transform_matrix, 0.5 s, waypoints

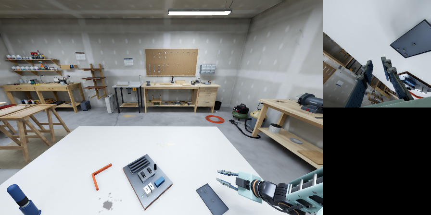R 431 -202 132, 72 31 -62, -70 33 -64, 28. Base. Camera 13 135 721, 93 0 -37, 0 -100 0
matrix: -0.007 -0.695 0.719 0.431 -0.892 0.329 0.309 -0.202 -0.452 -0.639 -0.623 0.132; gripper: 0.028
base: 0.000 0.000 0.000

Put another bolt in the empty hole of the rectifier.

matrix: -0.226 -0.524 0.821 0.428 -0.526 0.775 0.350 -0.209 -0.820 -0.353 -0.451 0.110
